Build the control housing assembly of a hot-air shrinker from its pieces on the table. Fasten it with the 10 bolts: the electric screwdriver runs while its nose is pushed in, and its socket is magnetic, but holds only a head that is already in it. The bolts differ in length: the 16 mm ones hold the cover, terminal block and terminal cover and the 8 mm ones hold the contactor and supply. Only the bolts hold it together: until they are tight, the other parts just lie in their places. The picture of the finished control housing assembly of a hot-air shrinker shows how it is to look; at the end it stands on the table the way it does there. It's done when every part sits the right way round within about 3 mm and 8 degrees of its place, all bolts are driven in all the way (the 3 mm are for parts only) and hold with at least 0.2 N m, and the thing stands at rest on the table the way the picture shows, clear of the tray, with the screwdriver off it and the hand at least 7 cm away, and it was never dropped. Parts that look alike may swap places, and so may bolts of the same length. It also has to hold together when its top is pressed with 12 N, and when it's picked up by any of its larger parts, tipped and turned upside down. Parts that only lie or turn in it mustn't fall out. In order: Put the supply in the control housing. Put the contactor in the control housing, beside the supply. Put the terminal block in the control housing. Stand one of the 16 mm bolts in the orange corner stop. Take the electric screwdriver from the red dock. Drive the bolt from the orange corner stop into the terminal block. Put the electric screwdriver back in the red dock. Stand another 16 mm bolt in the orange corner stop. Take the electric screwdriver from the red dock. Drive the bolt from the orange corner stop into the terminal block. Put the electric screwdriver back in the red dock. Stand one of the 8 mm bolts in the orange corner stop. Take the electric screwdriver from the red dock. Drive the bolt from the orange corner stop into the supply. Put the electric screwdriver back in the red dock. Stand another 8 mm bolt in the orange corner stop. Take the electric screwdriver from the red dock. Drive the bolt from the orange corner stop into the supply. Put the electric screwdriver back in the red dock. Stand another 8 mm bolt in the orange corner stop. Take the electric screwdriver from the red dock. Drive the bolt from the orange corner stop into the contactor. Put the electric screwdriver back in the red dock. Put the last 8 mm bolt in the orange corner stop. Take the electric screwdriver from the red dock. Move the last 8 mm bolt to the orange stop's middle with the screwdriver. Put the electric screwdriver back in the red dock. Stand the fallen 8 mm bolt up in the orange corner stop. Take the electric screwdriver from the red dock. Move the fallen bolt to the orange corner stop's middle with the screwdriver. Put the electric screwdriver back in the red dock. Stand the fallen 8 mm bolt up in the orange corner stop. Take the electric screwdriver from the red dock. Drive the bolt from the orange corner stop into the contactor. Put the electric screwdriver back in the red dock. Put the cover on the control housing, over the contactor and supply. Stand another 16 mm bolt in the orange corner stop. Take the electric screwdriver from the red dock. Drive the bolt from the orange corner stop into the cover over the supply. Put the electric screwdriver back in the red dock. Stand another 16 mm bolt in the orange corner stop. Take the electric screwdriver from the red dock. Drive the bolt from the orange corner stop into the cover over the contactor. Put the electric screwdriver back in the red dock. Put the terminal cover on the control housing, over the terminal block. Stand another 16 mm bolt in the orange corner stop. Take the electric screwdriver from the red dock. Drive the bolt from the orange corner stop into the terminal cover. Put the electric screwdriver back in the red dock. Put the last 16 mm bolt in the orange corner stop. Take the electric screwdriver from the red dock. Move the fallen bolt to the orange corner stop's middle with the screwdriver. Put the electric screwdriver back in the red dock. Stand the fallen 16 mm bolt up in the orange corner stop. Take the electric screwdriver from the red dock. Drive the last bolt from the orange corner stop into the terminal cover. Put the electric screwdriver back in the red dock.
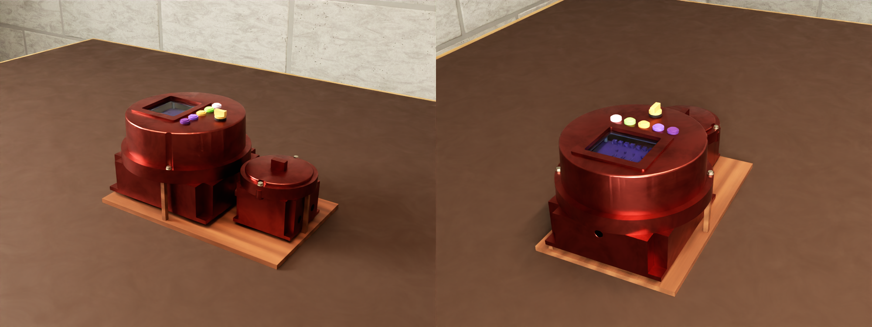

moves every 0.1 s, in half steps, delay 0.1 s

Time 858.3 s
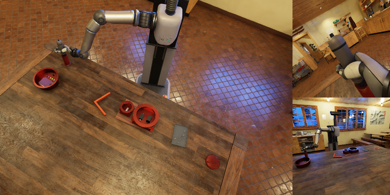C558 R365754491408514464464501593000t513539602i517547604m503546603r489546603e449689506

hold
hold
hold
hold
hold
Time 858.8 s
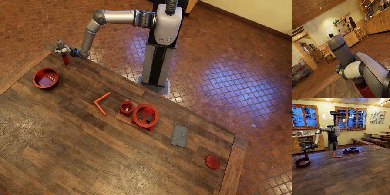C558 R365754491408514464464501593000t513540602i517547604m503546603r489546603e449689506

R503498501498500501500t502505498i500495498
Rt500501500i500499500
Rt500499500i500501500m500501500r500501500
Rt500498500i500502500m500503500r500503500
Rt500497500i500503500m500504500r500504500
Rt500493501i500505500m500506501r500507500
